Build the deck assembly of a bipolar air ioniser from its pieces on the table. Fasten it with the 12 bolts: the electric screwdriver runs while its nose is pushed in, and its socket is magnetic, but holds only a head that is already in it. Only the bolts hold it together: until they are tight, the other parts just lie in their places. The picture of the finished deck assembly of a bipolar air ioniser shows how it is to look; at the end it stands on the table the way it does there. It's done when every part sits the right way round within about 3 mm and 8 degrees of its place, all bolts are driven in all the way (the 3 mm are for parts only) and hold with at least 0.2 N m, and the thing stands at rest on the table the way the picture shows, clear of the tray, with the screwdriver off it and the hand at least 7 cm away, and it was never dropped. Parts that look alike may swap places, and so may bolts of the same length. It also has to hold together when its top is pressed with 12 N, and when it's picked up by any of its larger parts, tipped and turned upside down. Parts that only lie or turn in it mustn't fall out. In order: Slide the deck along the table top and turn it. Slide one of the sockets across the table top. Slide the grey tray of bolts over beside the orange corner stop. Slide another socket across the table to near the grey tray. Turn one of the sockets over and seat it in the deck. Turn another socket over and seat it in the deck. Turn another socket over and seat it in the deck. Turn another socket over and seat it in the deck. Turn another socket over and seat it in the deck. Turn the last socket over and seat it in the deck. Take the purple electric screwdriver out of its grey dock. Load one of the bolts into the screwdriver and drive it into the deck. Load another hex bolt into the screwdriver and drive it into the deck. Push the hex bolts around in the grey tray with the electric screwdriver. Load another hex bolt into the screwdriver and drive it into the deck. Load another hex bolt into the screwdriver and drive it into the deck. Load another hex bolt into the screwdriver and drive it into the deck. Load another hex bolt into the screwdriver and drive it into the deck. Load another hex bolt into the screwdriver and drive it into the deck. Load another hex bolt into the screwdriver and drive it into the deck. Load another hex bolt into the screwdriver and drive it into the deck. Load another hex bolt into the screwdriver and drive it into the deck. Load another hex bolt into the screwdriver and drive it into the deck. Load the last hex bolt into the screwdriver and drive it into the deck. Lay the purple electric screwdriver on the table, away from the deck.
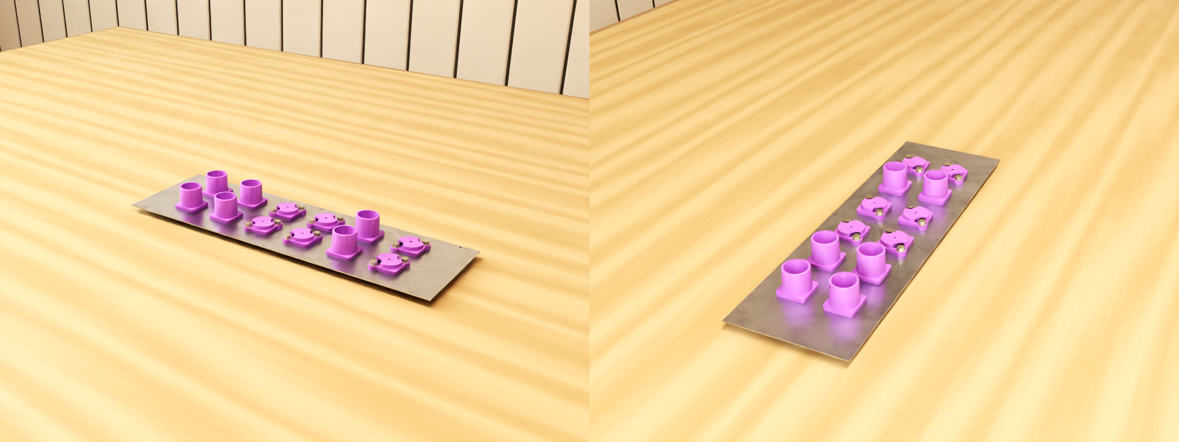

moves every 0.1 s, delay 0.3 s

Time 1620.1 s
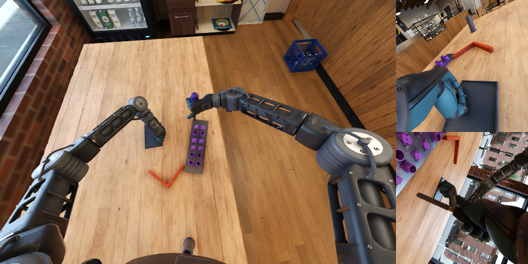C566 R487627346434531568430505429000t566595579i521530572m505527564r488529562e590578268 L445675317497599490424504564000t517461606i519448608m507456566r490459559e391609264 E507566

L498494501490479503500t501494497m500499498r500499498
L498495501490479503500
L496496501490479503500m500500498r500499498
L496495502490478503500
L496495502490478502500
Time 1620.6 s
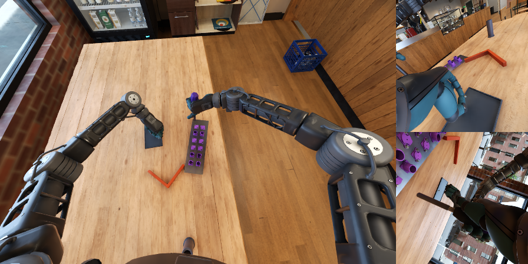C566 R487627346434531568430505429000t566595579i521530572m505527564r488529562e590578268 L444668317498597475408507538000t517460606i520448608m507455565r490458557e388608262 E507566

L497496501490479500500
L496496501489479499500e489498491
L496496500489479497500
L495495500490480496500
L496496499490480495500
